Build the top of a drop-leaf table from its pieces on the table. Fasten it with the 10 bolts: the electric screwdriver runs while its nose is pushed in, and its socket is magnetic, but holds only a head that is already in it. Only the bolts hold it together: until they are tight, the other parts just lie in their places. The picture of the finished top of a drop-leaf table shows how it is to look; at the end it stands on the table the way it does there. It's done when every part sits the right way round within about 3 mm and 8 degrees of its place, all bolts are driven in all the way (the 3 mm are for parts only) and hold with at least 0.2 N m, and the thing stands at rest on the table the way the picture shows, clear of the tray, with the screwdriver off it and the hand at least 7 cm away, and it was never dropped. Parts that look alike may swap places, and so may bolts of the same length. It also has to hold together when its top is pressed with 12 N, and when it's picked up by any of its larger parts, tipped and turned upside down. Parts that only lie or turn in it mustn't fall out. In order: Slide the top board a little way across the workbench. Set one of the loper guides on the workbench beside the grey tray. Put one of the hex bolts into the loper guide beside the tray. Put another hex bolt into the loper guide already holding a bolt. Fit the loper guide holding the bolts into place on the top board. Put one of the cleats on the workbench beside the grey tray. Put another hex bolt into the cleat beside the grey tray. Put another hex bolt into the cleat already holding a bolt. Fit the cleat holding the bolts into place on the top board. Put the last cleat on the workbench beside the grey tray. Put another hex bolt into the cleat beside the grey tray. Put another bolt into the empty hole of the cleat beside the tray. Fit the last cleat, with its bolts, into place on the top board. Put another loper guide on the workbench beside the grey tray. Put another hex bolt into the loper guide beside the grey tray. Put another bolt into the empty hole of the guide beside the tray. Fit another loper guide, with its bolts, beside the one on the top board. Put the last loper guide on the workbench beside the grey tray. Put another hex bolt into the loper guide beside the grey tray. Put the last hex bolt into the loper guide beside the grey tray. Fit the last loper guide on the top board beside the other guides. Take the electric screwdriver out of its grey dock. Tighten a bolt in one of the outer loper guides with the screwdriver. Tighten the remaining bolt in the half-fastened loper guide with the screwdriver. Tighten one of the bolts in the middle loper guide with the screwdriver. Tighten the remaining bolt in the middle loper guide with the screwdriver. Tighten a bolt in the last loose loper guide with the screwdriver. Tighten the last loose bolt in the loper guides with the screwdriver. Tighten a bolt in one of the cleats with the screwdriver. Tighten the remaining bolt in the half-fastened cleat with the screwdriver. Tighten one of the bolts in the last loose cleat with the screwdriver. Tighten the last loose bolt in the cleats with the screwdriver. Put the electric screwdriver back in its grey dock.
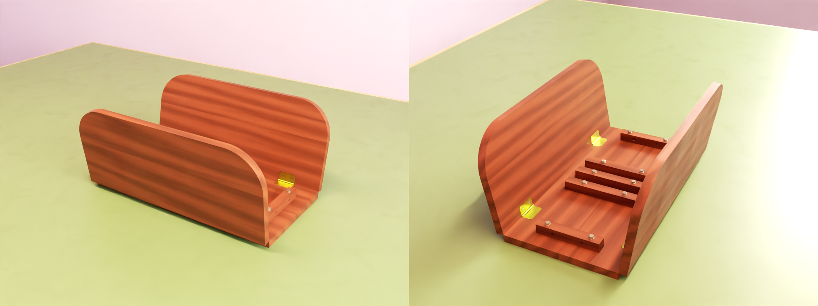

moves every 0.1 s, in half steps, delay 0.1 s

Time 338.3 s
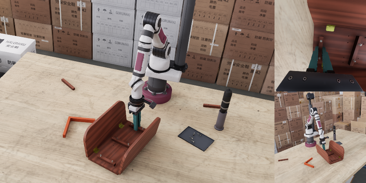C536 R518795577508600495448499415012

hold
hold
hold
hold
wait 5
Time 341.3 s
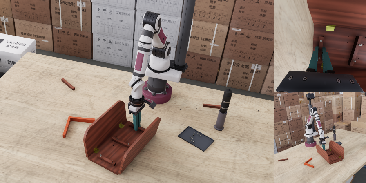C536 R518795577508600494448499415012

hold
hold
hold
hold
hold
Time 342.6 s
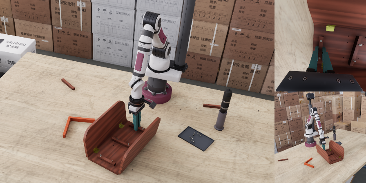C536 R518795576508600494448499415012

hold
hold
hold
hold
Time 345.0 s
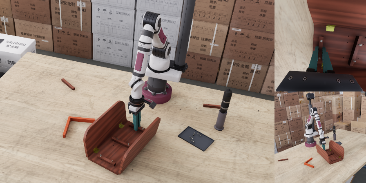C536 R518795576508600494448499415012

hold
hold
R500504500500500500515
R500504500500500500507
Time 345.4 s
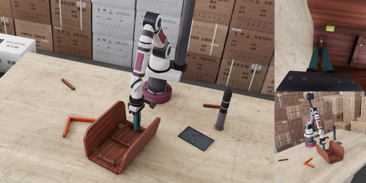C536 R518795576508600494448499415012

hold
hold
hold
hold
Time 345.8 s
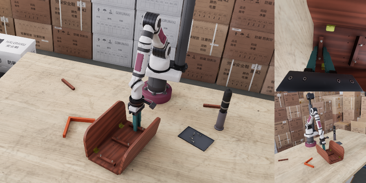C536 R518796576508600494448499415019

hold
R500498500
R501492502
R501482502
R500474500
R503460501500498500500
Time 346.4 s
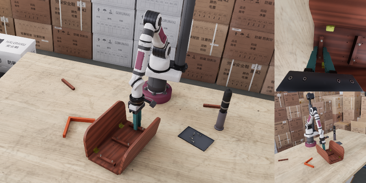C536 R518793577508600494448499415019

R505444502500494500500
R514434504501480502500
R526432506499464503500
R539440509499450503500
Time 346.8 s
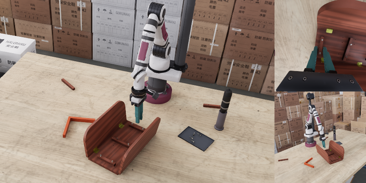C536 R520782577507600494456498410019

R544454510499442503507
R550470512499436503500
R552480513497434504500
R552488513497434504500
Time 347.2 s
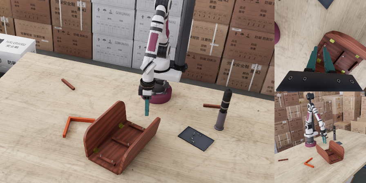C536 R528773579506600495491496401019

R552494513498434501500
R552498513498432501500
R552502513499432503500
R554504512499432503500
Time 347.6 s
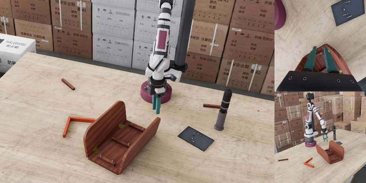C536 R541771582505600496543494410026

R552506513498432501500
R552508513498432501500
R553512510498434501500
R554514512501434502500
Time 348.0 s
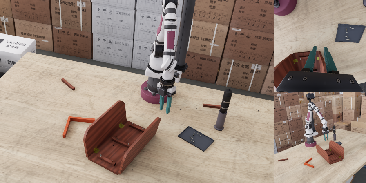C536 R552773584504600497579495439026

R552514513501432502500
R552516513500432500500
R552518513500434500500
R551518511500434500500
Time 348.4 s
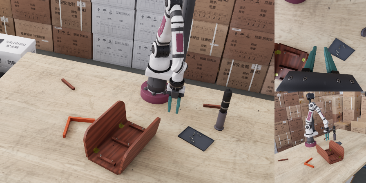C536 R563776587503600498598497482026

R551518511500432500500
R551520511500432500500
R552522513500432500500
R552524513501432502500
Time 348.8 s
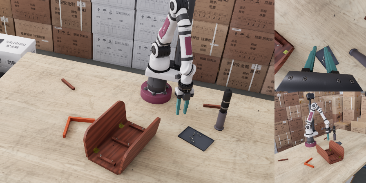C536 R574780589501600499596499529026

R552524513500434500500
R552524513500434500500
R550524512502436499500
R544522510502442499500
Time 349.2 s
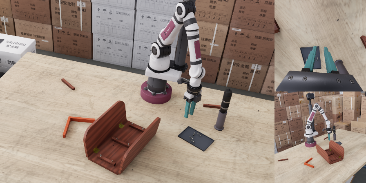C536 R584785593500600500572500569026

R539518509502452499500
R529514507500466500500
R518510504500478500500
R508506502
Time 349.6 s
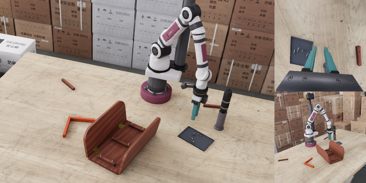C536 R591788595499600500548500588026

R503502501501496497500
hold
hold
hold
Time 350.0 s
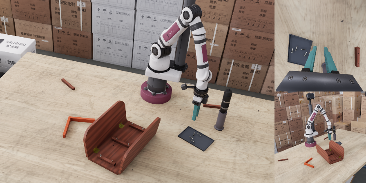C536 R592788595500600501545499589026

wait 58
R502500504
R513504516
R523510531
R533512541
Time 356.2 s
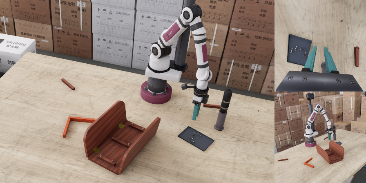C536 R593789596500600500545500589026

R541512546
R545512551
R549510553502498499500
R555506552502494499500
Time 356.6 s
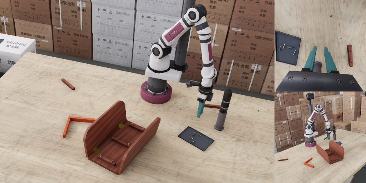C536 R600791605499600500545500589026

R562502553502486499500
R566500551501476497500
R564500552501468497500
R552498551502466499500
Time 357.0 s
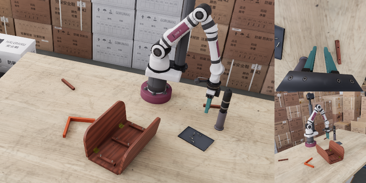C536 R612792616499600499536501593026

R542496552502470499500
R530496547504474498500
R520496541504478498500
R514496531502484499500
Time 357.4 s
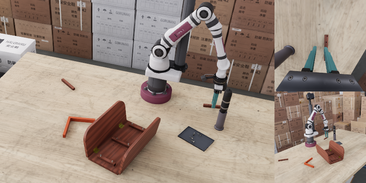C536 R620792626499600499517501598026

R509496520502490499500
hold
hold
hold
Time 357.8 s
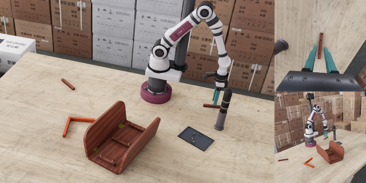C536 R623791631499600500507500600026

hold
hold
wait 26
R501502502
R503510501
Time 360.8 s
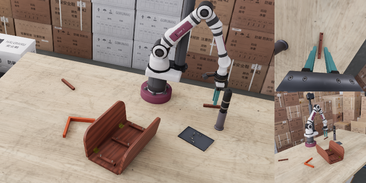C536 R623791631500600501507499600026

R504520500
R504526498
R504526498499500498500
R502522499
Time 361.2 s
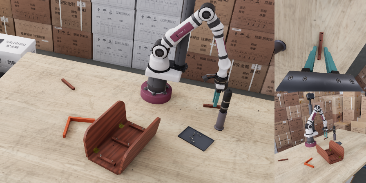C536 R623794631499600501507499600026

R500514500
R500508500
hold
R500500500
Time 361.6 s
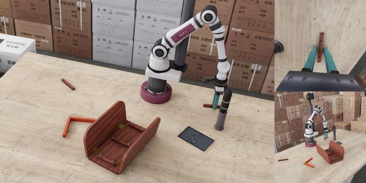C536 R623798631500600500507500600026

R500498500500500500474
hold
R500500500
hold
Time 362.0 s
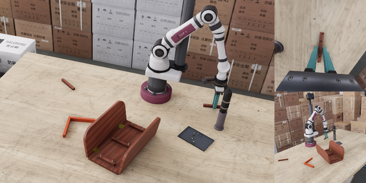C536 R624798631500600500507500600013

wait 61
R500498500
R500494500
R504486498
R512476496
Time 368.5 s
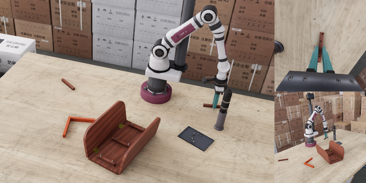C536 R623797631500600500507500600012

R527464490
R549454481
R568446470
R578444458500502500500
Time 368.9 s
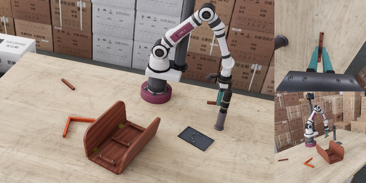C536 R629790629500600500507500600012

R581446448500504500500
R577450436499506498500
R569458425499506498500
R560464413499506498500
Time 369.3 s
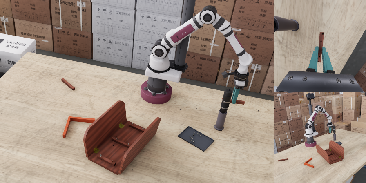C536 R645779619499600501510499600012

R548472404497508499500
R536480394497510499500
R522490388497510499500
R507498387496510497500
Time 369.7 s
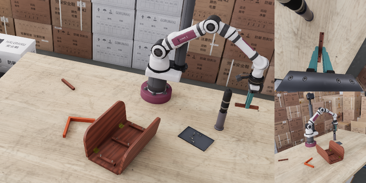C536 R655772600499600501515499599012

R495504385496510497500
R482510387499510498500
R470516389500510500500
R460520392497510499500
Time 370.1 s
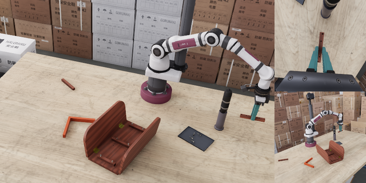C536 R655772577500600501522499597012

R451524397497510499500
R442528404497510499500
R432534412498510501500
R426542417498510501500
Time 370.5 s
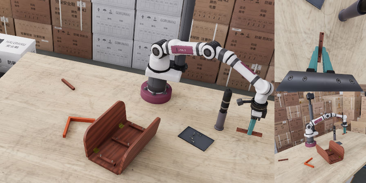C536 R646777556501600501529499596012

R422548431498510501500
R417552447498510501500
R424554468498508501500
R441550491498506501500
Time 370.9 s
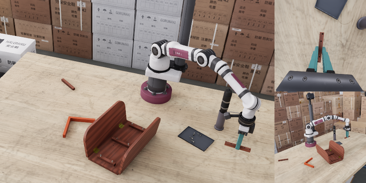C536 R630786542501600501536499593012

R463542506
R481532508
R495524503
R500516500
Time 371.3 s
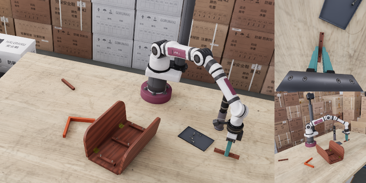C536 R621795541500600500538500592012

R500508500
R500506500
hold
hold
